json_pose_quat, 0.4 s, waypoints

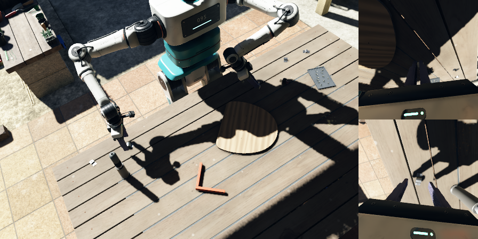R 243 -551 43, 1 0 -100, 92 -39 1, 71. L 354 179 79, 27 45 -85, -86 51 0, 9. Base. Camera 1113 -584 1287, -54 21 -81, 51 85 -12
{"right": {"position": [0.243, -0.551, 0.043], "rotation": [0.001, 0.835, 0.551, 0.005], "gripper": 0.071}, "left": {"position": [0.354, 0.179, 0.079], "rotation": [0.238, -0.479, 0.834, 0.134], "gripper": 0.009}, "base": [0.000, 0.000, 0.000]}

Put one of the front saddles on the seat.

{"right": {"position": [0.243, -0.551, 0.044], "rotation": [0.001, 0.834, 0.551, 0.004]}, "left": {"position": [0.398, 0.117, 0.089], "rotation": [0.026, -0.684, 0.729, 0.021], "gripper": 0.000}}
